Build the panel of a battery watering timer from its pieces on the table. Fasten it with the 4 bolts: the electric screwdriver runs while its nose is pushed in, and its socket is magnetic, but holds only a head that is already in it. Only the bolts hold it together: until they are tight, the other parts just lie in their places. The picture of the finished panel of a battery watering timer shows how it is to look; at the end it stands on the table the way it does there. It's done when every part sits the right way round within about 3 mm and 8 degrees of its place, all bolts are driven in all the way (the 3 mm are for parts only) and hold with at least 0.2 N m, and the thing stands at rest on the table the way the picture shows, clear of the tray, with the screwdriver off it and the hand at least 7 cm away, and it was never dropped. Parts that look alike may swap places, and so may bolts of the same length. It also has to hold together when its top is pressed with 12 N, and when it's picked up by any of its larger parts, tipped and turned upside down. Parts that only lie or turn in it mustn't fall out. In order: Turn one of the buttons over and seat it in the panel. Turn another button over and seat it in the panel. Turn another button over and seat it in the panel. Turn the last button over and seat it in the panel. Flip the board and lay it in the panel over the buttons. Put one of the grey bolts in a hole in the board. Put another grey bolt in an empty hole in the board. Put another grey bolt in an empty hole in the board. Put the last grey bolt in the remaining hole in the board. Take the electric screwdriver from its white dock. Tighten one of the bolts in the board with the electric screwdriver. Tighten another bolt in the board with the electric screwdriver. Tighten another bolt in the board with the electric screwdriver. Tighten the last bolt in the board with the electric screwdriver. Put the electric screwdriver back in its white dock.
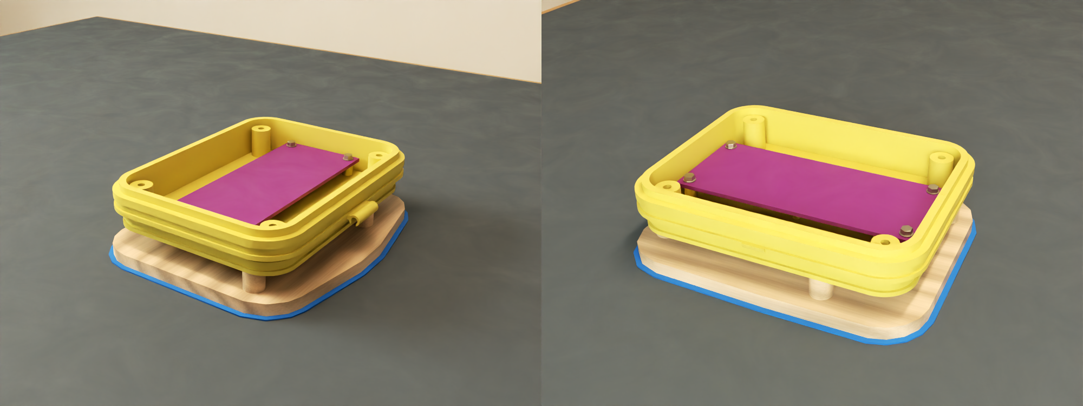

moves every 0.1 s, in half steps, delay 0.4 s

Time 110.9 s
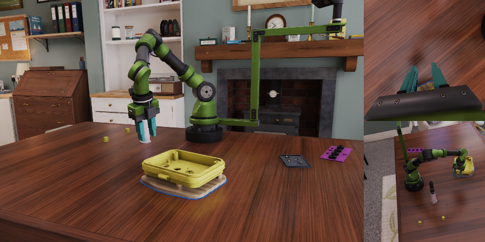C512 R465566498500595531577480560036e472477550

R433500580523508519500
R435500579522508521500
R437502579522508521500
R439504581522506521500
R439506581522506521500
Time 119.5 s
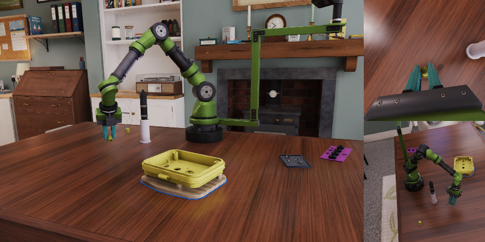C512 R424576536487593534594501534021e477472556

R524502442466500489500e502498509
R526504442466500489500
R526508440466500487500e492504509
R524510442466502487500
R525512440466500487500e482512509
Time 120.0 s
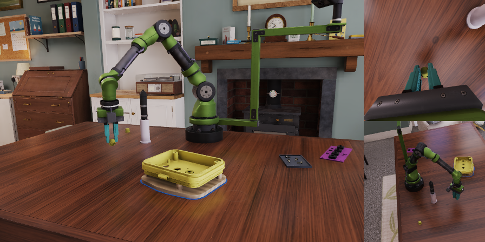C512 R431576520499600502594501533021e478470558

R524512442466500489500e481514504
R524514442467500489500e476518505
R521518449471502490500e472524507
R516520460477502491500e473524505
R508520479487500495500
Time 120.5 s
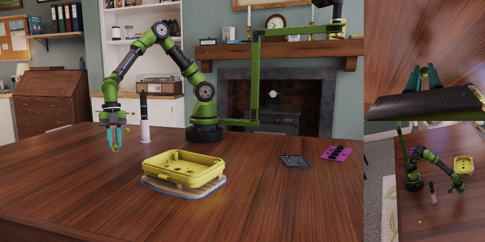C512 R438579503510595470595500533021e474473560

R501518494e489512496
R498512500498500500500
R500506500498500500517e500502492
R500504502500500500500
hold
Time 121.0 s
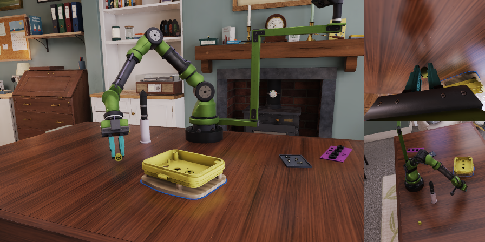C512 R442584493516586452595500532021e468478560

hold
hold
hold
hold
hold
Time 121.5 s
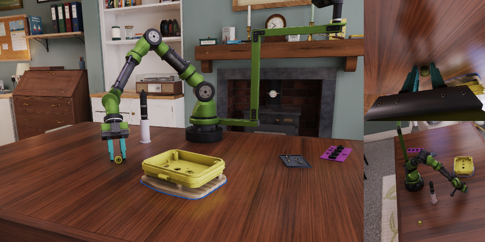C512 R442586493516586451595500532038e468479559

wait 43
R500500500502500500500
R500500500508500502500
R500498500515500505500
R500498498525500509500
R500498498531500510500
R500498498534500511500
R500498498534500511500
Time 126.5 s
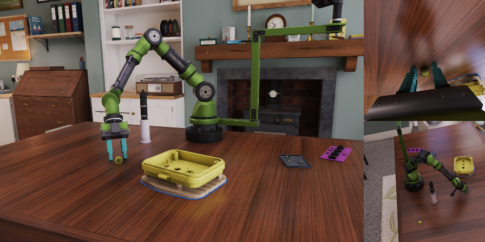C512 R442586493515588455595500532038e471477556

R500496498534500513500
R500496498534500513500
R500498498534500511500
R500500500534500511500
R500500498533500511500
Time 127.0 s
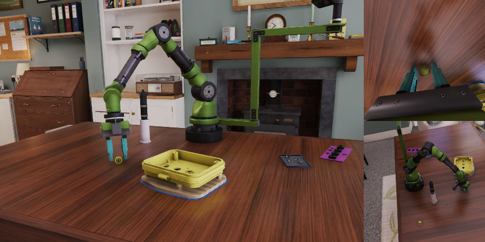C512 R442585493506598483595500532038e481475539

R500498498533500511500
R500500498534500511500
R500500498534500513500
R500500500534500513500
R500500500534500511500
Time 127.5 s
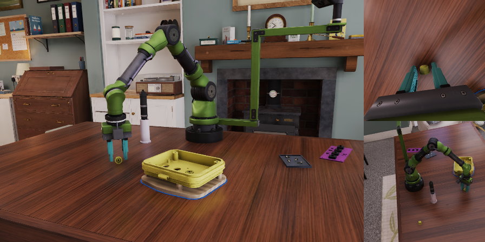C512 R442584492495599516595500532038e489479524

R500500498534500511500
R500500498533498511500
R500500498533498511500
R500498498534500511500
R500500498534500511500
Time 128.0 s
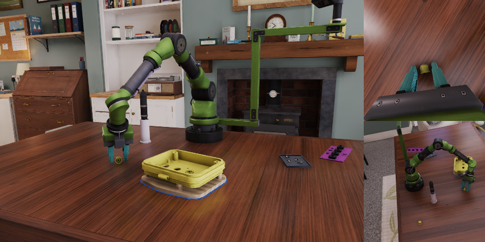C512 R442584492484587547595500532038e494490511

R500500498532500513500
R500500500530500512500
R502500500529500510500
R502502498521500506500
R500500498513500505500
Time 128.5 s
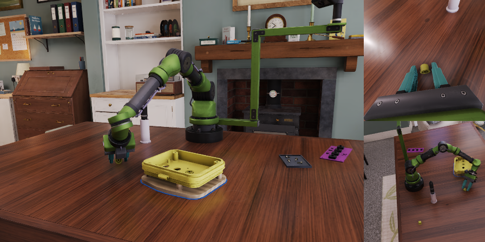C512 R442584491476565572595500532038e498506500

R500500500508500502500
R500500500504500501500
R500500500
hold
hold
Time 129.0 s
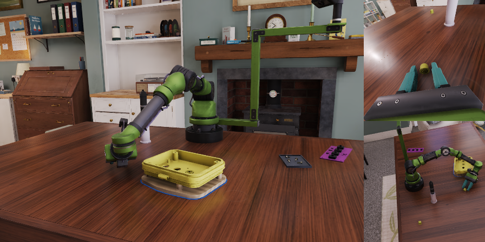C512 R442584491472548583595500532038e500517496

R500500500500500500495
hold
hold
R498500500500500500495
hold
R500500500500500500495
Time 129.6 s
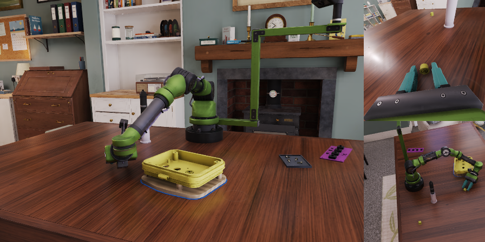C512 R443584491472547584595500532033e500517496

hold
R500500500500500500495
R500500500
hold
hold
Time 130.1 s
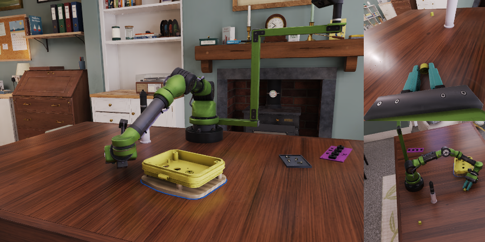C512 R442584491472547584595500532025e500518496

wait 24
R500498500
R500486500
R502470498498500502500
R509452494490504508500
R515438489484510517500
R519442486481512521500
R524458484479514522500
R525472487477516524500
R525480487475516523500
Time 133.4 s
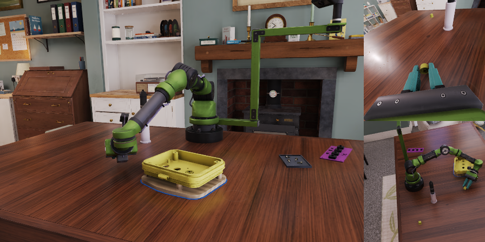C512 R444576490471550582595506530025e503509497

R523486486475516521500
R524490484478518520500
R524492484478518520500
R524494484475518521500
R522494484475520521500e525478509
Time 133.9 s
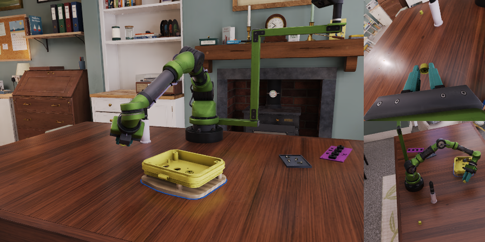C512 R450566486470561574594532512025e509497501

R524496482476520520500
R524498482476520518500
R524498484476520518500
R524498484474522517500
R524498482474522515500
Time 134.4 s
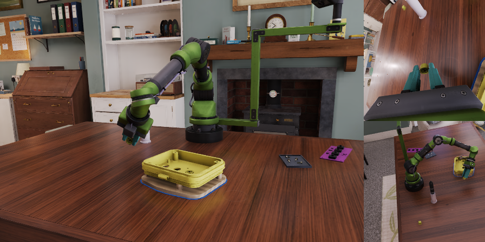C512 R457564481470570564585550486025e515491504

R522498482476522516500
R522500482476522516500
R522500484475524513500
R524500484475524513500
R526500485475524513500
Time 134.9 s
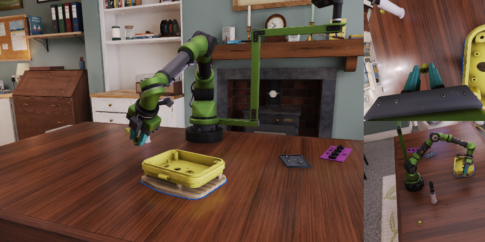C512 R463564477469579552571556457025e520486507

R526500483475524511500
R524500484476524509500
R523502486476526509500
R524502484476526509500
R524502484476526509500
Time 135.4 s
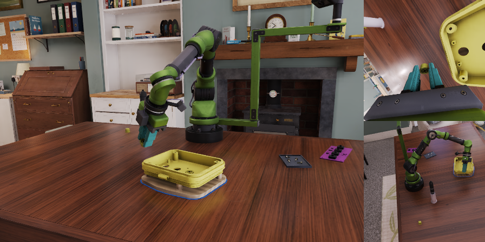C512 R470564472469586540550550429025e525481511

R524502482476526509500
R524504482476526507500
R522506484476526505500
R523506486474526505500
R525512487474528505500
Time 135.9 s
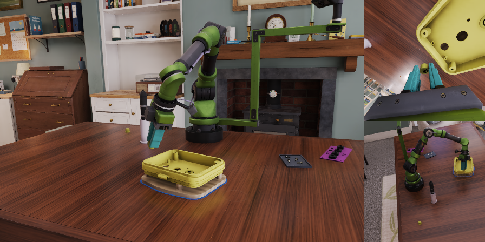C512 R477564468469591526525535410025e530478514

R523520486477526503500
R521530488479524502500
R517536489481520502500
R510532492489512502500
R505522495496504499500
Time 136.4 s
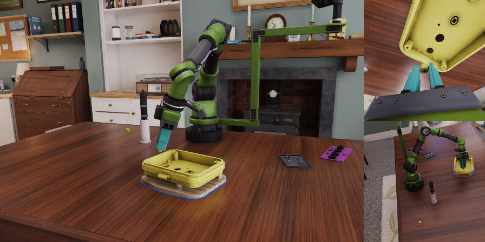C512 R483567463469594512499513401025e535476517

R500512498
R500506500
R500504500
hold
hold
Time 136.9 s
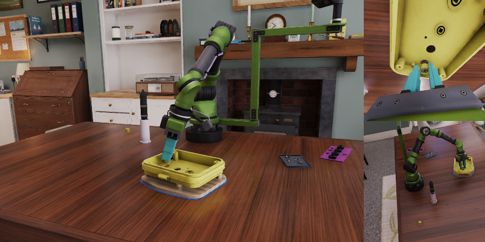C512 R486574461469595506487502401025e537479515

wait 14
R500508502
R500514502
R498514500
R500512500
R500508500
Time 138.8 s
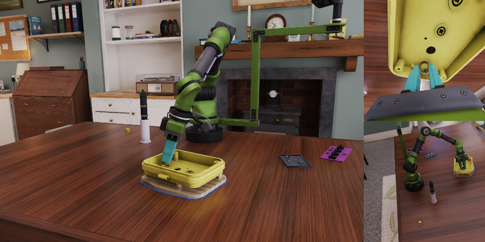C512 R486575461469595506487502401025e537479515

R500506500500500502515
R500502500500500502507
R500500500500500500500
hold
R500500500
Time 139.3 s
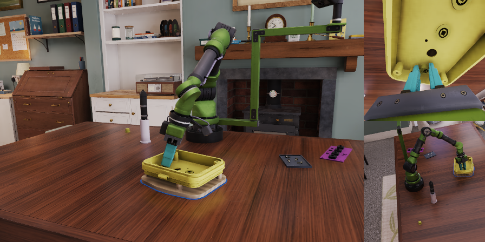C512 R486578461469595506487502401025e537480514

R501500504500500500495
R500500500500500500500
R500500500
hold
hold
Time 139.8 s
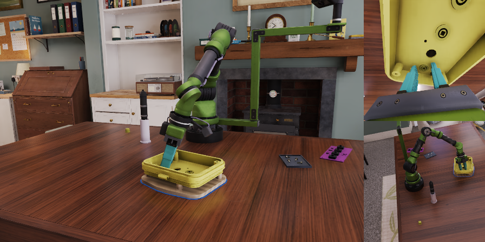C512 R486579461469595505487501401032e537480514

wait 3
R500500500500500500503
R500500500500500500503
R500500500500500500503
R500500500500500500503
R500500500500500500503
R502500502500500500496
hold
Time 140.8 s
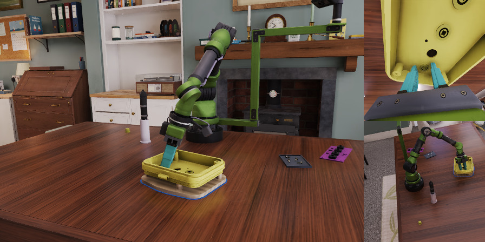C512 R486579461469595505487501401034e537480514

hold
R502500502502502498505
hold
R498500500500500500500
hold
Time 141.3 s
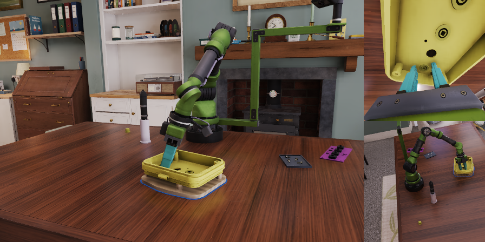C512 R486579461469595504487500401036e537480514

hold
hold
hold
hold
hold
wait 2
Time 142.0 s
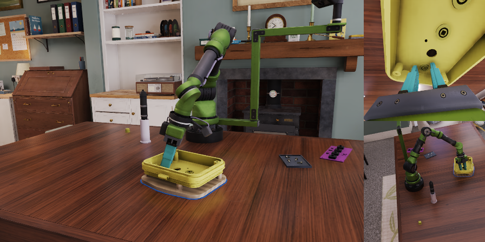C512 R486579461469595505486501401032e537480514

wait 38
R502498500
R502488500
R500474502
R490456510502496498500
R479444522507494495505
R457448542514490493500
R441458559517486487500
R431472570519484486500
R428482571520484484500
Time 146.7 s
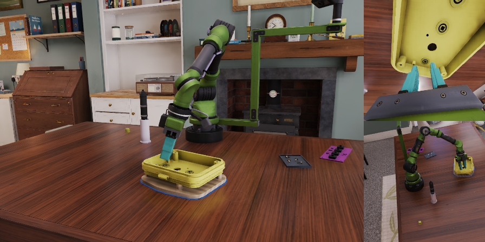C512 R484570464471595507489504401032e535475518

R430488574520484482500
R430490575520482484500
R431494578520482484500
R435498581518482481500
R438498583519482479500
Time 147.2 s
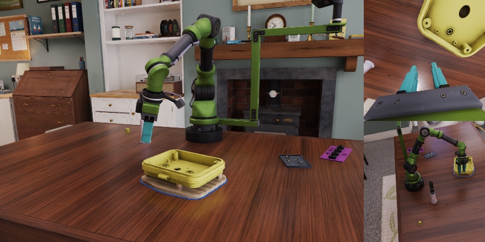C512 R466562483483596520506521402037e521470523

R442496584519482479500
R446496587519482479500
R449498590517482477500
R453500590515482477500
R457500593515482477500e459516500
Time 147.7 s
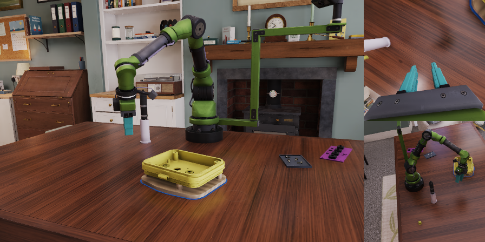C512 R448561505496594535528535410037e508471524

R459500594515482475500
R460500596515482475500
R464500597515482475500
R466500595513482474500
R470502598514484472500
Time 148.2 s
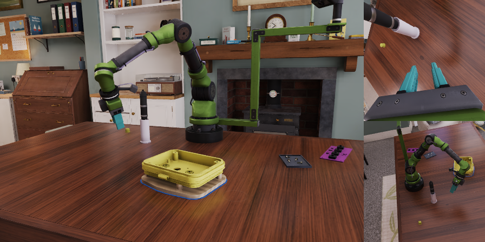C512 R435561531510587549551538423037e495475525

R476502599514484472500
R484504599512484472500
R490506600512486472500
R498506602512486472500
R506508601510488469500
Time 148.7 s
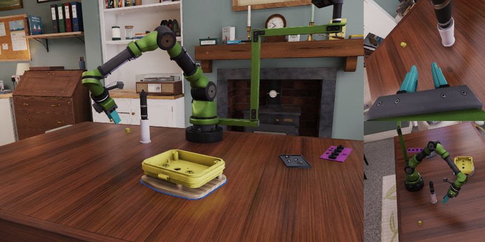C512 R426561558522575562571531437037e482481529

R512512600510488469500
R513518598509488473500
R512532590507492475500
R512546580507494477500
R507548555505494485500
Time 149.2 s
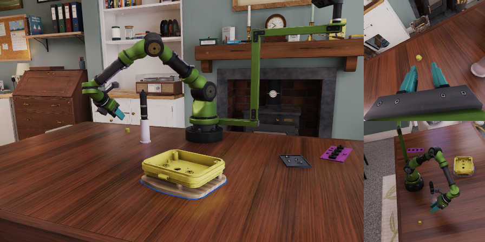C512 R426563587533560572585514449037e471486534

R502544529502496492500
R500532512
R499520506
R497512504
R498508502500500500500
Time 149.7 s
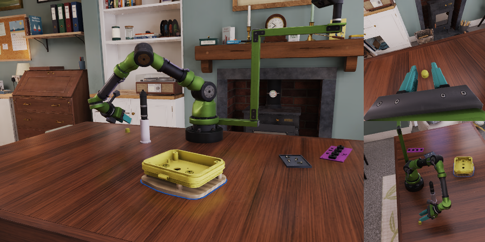C512 R428574605539550577589500455037e462496538

hold
hold
hold
hold
hold
